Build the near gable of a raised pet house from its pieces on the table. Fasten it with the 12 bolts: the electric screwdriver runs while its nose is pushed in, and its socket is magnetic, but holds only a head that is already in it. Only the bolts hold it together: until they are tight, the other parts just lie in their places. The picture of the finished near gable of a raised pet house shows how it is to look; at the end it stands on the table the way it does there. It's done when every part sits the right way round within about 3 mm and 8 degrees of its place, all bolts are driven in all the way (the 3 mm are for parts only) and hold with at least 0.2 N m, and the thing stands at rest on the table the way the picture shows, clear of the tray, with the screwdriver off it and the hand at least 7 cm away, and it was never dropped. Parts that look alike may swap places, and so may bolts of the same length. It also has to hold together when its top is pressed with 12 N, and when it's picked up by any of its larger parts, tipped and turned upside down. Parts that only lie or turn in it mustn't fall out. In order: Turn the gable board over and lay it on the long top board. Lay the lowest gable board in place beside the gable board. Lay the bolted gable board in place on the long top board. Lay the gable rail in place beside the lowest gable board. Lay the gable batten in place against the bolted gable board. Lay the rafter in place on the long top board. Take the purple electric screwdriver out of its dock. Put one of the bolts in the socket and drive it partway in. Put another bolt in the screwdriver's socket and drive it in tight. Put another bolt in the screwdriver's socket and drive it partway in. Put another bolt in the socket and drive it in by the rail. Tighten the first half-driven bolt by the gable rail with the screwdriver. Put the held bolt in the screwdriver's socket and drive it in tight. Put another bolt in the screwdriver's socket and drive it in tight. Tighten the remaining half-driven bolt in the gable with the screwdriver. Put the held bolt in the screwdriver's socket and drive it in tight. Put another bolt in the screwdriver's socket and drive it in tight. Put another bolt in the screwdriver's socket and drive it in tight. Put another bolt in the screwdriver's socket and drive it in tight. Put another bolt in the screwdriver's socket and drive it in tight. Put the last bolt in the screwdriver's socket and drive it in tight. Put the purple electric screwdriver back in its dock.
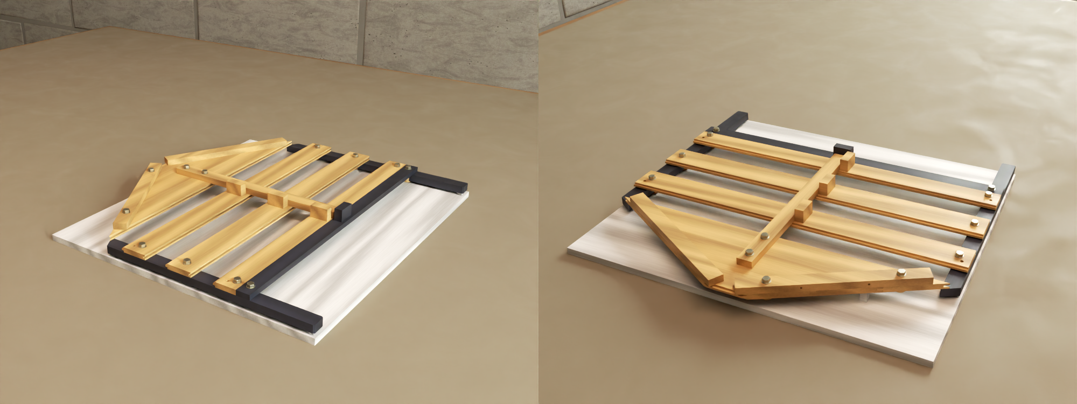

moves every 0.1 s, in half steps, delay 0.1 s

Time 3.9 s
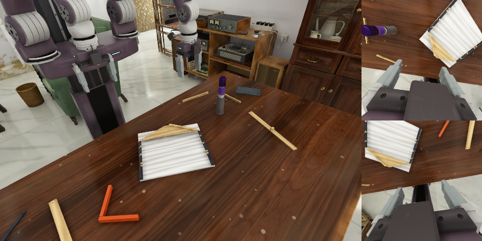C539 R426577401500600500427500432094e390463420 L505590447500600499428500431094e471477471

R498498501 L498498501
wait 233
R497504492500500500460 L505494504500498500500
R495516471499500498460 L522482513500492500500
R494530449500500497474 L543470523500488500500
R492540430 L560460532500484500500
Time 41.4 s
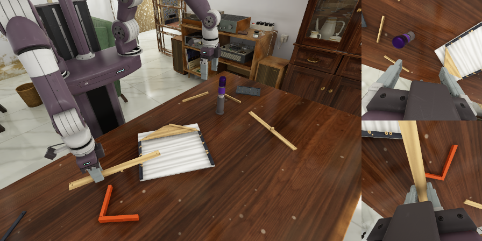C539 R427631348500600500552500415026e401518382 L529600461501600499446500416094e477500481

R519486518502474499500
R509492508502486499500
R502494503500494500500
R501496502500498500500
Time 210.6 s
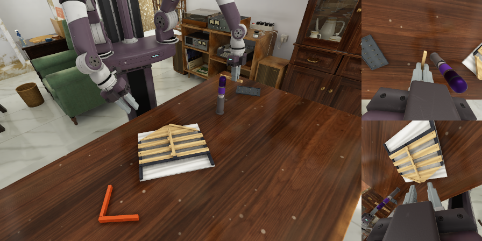C539 R451611413548587512413549495029e410504443 L563615478500599485422491438006e523507511

R576514583506458468500 L462418443488502507500
R568516586507458470500 L454426437487502510500
R550512572508466474500 L446436428484504512500
R530508550505478481500 L438450424482504513500
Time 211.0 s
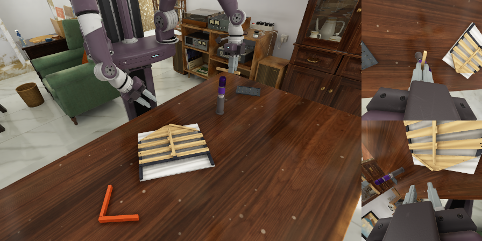C539 R465615430558575531429566474029e417511442 L554600465494597476422481441006e515499510

R516504531503486488500 L431464422484504515500
R506500518502492493500 L425478424483506518500
R502498509 L418488429485506519500
R501498504 L415496434486506521500
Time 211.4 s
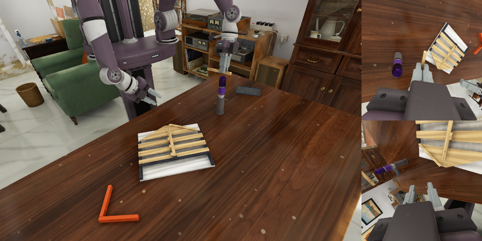C539 R468615434560571536435570471029e418513442 L539595449483593467423466446006e510498506

R501498504 L410506438487508522500
L406514443490508523500
L407526450491508522500
L410538458493508523500
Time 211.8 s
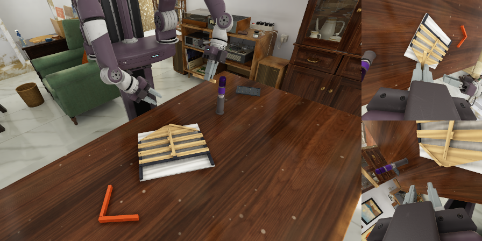C539 R468615434560571536435570471029e418513442 L520598437467587462427451453006e507501499

L411548465494508522500
L414554470496508521500
L416560476497508520500
L420562481497508520500
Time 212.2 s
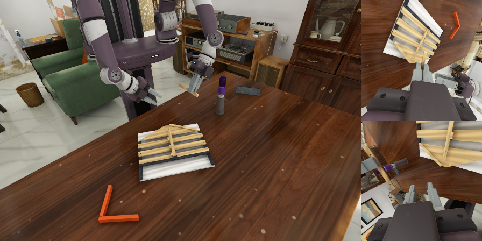C539 R468615434560571536435570471029e418513442 L501610430452580464432440458006e506511490

L422564484500508520500
L425562487502510519500
L440550490501508514500
L456532495500504510500
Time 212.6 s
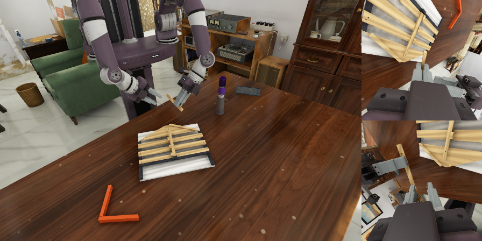C539 R468615434560571536435570471029e418513442 L486623427440573468438432461006e504524481

L472518499499502506500
L484510499500502503500
L493506500
L496502501
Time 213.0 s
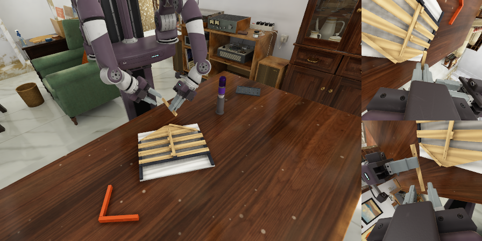C539 R468615434560571536435570471029e418513442 L482626427437572469439430462006e503527479

hold
L498498501
hold
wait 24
R512514509500498497500
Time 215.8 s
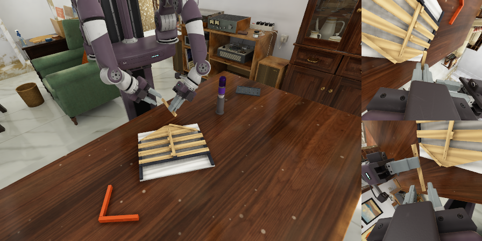C539 R468615434560571536435570471029e418513442 L482626427437572469439430462006e503527479

R529534518502494496500
R537542522
R534538522
R522524516
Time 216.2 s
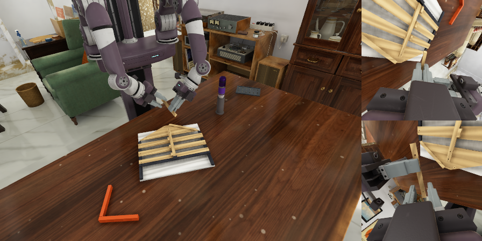C539 R475623438560570539437571470029e424520441 L482626426437572469439430462006e503527479

hold
hold
hold
R498500501500498500471
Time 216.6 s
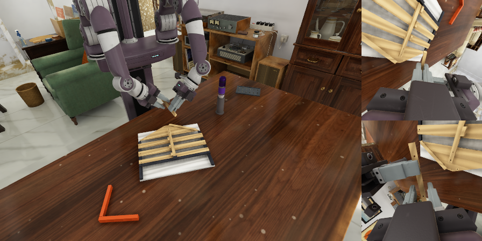C539 R476624439561570538437571470029e425521441 L482626427437572469439430462006e503527479

hold
R500498503
hold
hold
hold
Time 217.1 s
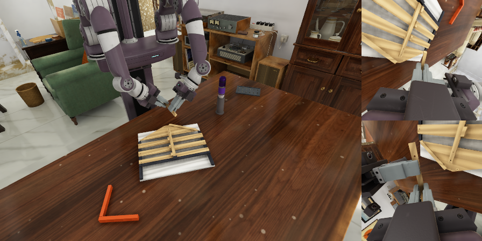C539 R476624439560570539437571469011e425521441 L482626427437572469439430462006e503527479

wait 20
L498498501500500500514
L498498501500500500512
hold
hold
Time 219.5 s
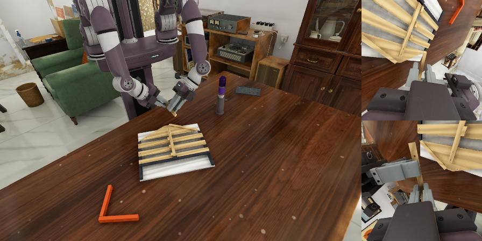C539 R476624439560570539437571469011e425521441 L482626426437572470439430462018e503527479

L502496503
L518478511
L538458517500498500500
L564454514504490495500
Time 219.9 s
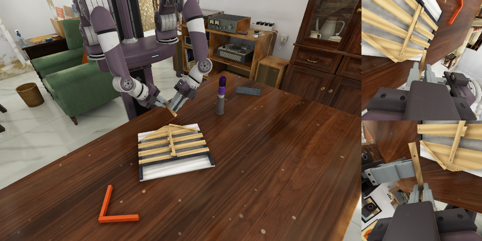C539 R476624439560570539437571469011e425521441 L486622428437572469439430462018e505524481

R497498500497500500500 L585460506509480488500
R487494492489494498500 L600468499514474485500
R476492485480486497500 L606478497517470482500
R474504482467476500500 L608480503519468478500
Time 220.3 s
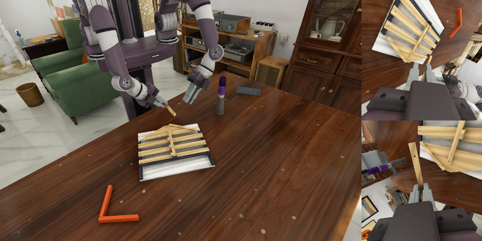C539 R473624437559572536440569461011e424519441 L506615428451580465441440445018e510517486

R477520483457466500500 L605480513520468480500
R479526483453460501500e508496507 L605478526520466480500
R479526483455458504500 L603478540520468480500e518476524
R479526483456456505500 L599476551521468481500
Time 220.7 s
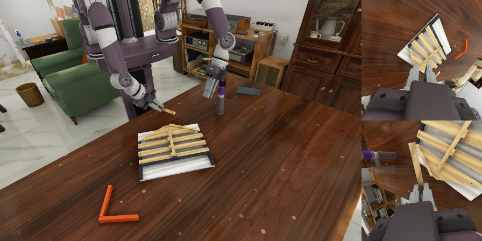C539 R469629433549583527455551426011e424519443 L529611433470590468450457425018e514511491

R479526483458456507500 L592478561522468483500
R479522483460454510500 L583476570522468483500
R478524484464450512500 L576480578524468485500
R479524486467448513500 L567480585525470486500
